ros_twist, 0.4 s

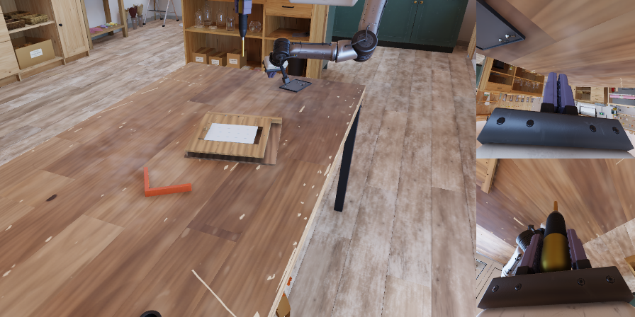R 431 -244 376, 1 1 -100, -52 -85 -1, 36. L 310 -154 91, -50 -40 -77, 62 -78 0, 3. Base. Camera 1950 328 650, -80 -31 -51, -36 93 0

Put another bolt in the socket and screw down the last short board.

right_twist: {linear: {x: -0.011, y: -0.001, z: 0.004}, angular: {x: 0.00, y: 0.00, z: 0.00}}
right_gripper: {position: 0.000}
left_twist: {linear: {x: 0.155, y: -0.115, z: 0.026}, angular: {x: -0.85, y: 0.72, z: 0.85}}
left_gripper: {position: 0.005}
cmd_vel: {linear: {x: 0.000, y: 0.000}, angular: {z: 0.000}}
